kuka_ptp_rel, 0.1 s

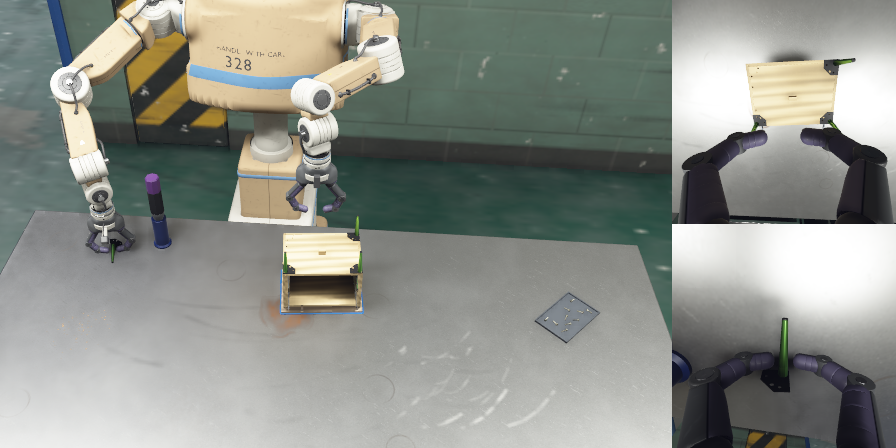R joints 66 42 -108 70 -55 -5 -163, 360 -393 -1, -6 -1 -100, 21 -98 0, 19, tips 0 -18 130, 0 17 131. L joints 104 8 -107 63 -83 20 59, 472 162 281, -1 -1 -100, -9 100 -1, 33, tips 0 25 130, 0 -25 130. Torso joints 581. Base. Camera 1788 249 1416, -75 -2 -66, -5 100 3

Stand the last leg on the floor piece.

R: PTP_REL {A1 -0.06, A2 -0.08, A3 -0.02, A4 -0.14, A5 0.06, A6 0.03, A7 -0.04}
R: GRIP(15.0)
R: SET_thumb({thumb_x 0.0, thumb_y 2.5, thumb_z 0.0})
R: SET_index({index_x 0.0, index_y -2.9, index_z 0.1})
L: GRIP(33.7)
